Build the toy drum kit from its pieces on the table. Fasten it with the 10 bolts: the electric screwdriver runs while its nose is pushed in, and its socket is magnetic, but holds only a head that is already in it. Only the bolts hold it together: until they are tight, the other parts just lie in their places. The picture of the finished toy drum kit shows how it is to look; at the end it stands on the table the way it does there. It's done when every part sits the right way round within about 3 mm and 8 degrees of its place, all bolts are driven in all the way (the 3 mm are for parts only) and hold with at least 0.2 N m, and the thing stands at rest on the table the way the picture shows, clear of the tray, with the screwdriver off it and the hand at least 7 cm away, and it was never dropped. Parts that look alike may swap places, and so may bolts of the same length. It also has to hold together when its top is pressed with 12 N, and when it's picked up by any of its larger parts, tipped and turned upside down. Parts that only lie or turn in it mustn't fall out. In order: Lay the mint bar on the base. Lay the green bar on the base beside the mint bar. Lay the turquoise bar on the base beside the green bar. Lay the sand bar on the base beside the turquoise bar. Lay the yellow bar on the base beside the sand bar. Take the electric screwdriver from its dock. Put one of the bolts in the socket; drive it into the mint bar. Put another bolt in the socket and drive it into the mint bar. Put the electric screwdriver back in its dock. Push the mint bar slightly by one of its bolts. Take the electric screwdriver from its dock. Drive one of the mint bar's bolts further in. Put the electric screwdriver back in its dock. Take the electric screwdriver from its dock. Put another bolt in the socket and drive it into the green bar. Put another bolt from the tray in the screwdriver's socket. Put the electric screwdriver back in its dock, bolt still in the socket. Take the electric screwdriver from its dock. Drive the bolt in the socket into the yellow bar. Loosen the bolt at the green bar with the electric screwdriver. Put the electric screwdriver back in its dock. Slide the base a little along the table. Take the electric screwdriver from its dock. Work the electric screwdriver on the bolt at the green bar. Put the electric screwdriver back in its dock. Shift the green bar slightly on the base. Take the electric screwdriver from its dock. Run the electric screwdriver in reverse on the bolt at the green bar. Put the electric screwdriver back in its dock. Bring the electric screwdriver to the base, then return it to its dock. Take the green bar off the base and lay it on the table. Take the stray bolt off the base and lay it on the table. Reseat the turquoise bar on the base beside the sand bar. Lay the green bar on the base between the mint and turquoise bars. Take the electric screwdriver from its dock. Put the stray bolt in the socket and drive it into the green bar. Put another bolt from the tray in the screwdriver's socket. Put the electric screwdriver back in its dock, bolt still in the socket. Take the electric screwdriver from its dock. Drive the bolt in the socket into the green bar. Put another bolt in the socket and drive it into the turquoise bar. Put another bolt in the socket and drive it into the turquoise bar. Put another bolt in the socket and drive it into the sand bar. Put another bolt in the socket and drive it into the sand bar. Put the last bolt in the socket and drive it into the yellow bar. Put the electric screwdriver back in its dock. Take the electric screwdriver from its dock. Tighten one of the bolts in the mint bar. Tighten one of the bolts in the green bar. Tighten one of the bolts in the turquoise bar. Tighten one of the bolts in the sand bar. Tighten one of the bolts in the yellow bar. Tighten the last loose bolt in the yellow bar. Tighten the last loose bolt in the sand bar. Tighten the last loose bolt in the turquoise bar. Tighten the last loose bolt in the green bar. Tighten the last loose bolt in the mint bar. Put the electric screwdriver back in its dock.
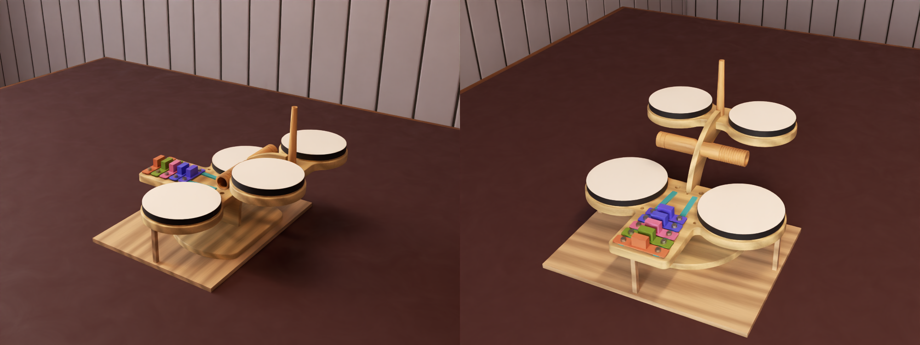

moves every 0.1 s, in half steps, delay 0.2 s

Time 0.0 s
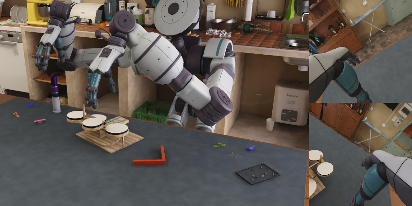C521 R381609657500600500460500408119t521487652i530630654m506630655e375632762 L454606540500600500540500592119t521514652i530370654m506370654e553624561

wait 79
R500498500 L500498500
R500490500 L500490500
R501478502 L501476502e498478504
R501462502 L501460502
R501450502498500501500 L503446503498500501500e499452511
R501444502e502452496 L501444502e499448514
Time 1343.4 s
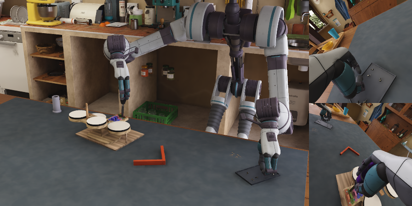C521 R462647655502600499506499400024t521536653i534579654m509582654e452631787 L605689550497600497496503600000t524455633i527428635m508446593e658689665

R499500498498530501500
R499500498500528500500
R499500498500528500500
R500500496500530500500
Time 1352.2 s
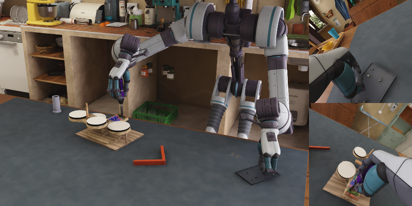C521 R459647654507600499438504422024t522535653i534578654m509582653e454638780 L605689550497600497496503600000t524455633i527428635m508446593e658689665

R490500504501500494500t502524493
R492502503501500494500
R492502503501500494500
R492500503501500494500
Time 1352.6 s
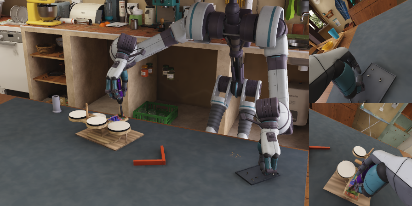C521 R457647655512599500438507422024t522535653i534578654m509582653e454637781 L605689550497600497496503600000t524455633i527428635m508446593e658689665

R491500501501500494500t501524493
R493500500501500494500
R493502500501500494500
R493500500501500494500
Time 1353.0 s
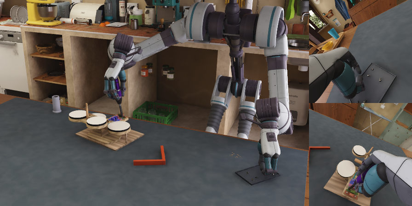C521 R455648655516599500439510422024t522535653i534578654m509582653e454637781 L605689550497600497496503600000t524455633i527428635m508446593e658689665

R493500500501500494500t502523493
R493500500501500494500
R493500500501502494500m500486495
R496500500t501523493i498491497
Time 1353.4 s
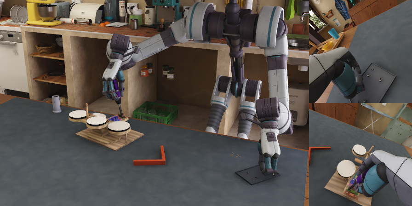C521 R454648655520598501439513422024t522535653i534578654m508582653e454638781 L605689550497600497496503600000t524455633i527428635m508446593e658689665

R500500500501500497500
hold
hold
hold
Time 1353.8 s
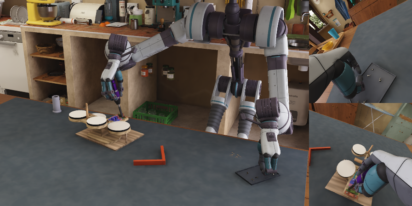C521 R454648655523597501439515422024t522535653i534578654m509582654e454638780 L605689550497600497496503600000t524455633i527428635m508446593e658689665

hold
hold
hold
hold
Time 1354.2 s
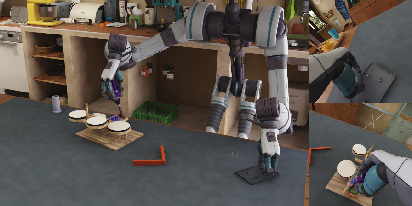C521 R454648655523597501439515422024t522535653i534578654m509582654e454638780 L605689550497600497496503600000t524455633i527428635m508446593e658689665

hold
hold
hold
hold
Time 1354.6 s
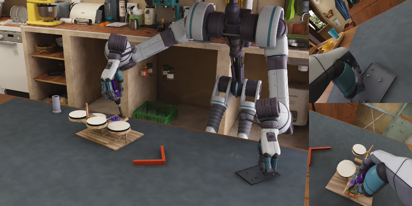C521 R454648655523597501439515422024t522535653i534578654m509582654e454638780 L605689550497600497496503600000t524455633i527428635m508446593e658689665

hold
hold
hold
hold
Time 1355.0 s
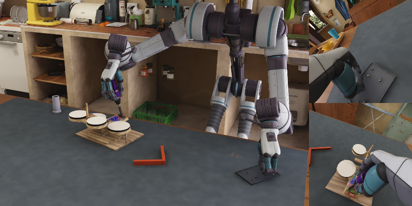C521 R454648655523597501439515422024t522535653i534578654m509582654e454638780 L605689550497600497496503600000t524455633i527428635m508446593e658689665

hold
hold
hold
hold
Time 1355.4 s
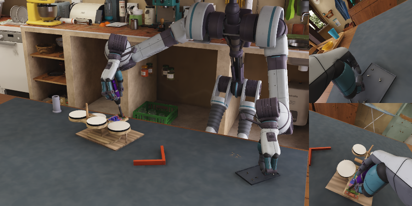C521 R454648655523597501439515422024t522535653i534578654m509582654e454638780 L605689550497600497496503600000t524455633i527428635m508446593e658689665

hold
hold
hold
hold
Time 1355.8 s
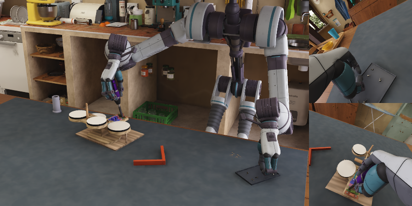C521 R454648655523597501439515422024t522535653i534578654m509582654e454638780 L605689550497600497496503600000t524455633i527428635m508446593e658689665

hold
hold
hold
hold
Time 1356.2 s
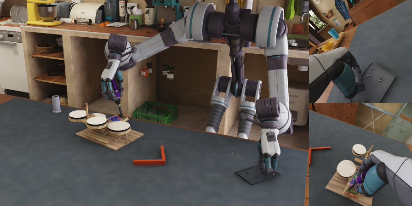C521 R454648655523597501439515422024t522535653i534578654m509582654e454638780 L605689550497600497496503600000t524455633i527428635m508446593e658689665

Rt500523493
hold
hold
Rt501523493
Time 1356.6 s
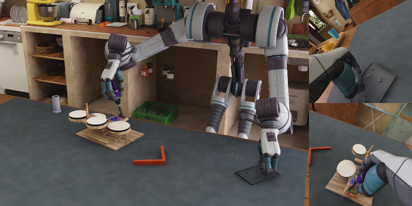C521 R454648655523597501439515422024t521535653i533578654m509582654e454638780 L605689550497600497496503600000t524455633i527428635m508446593e658689665

hold
hold
hold
hold
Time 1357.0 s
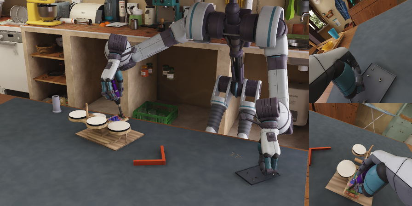C521 R454648655523597501439515422024t521535653i533578654m509582654e454638780 L605689550497600497496503600000t524455633i527428635m508446593e658689665

hold
hold
hold
hold
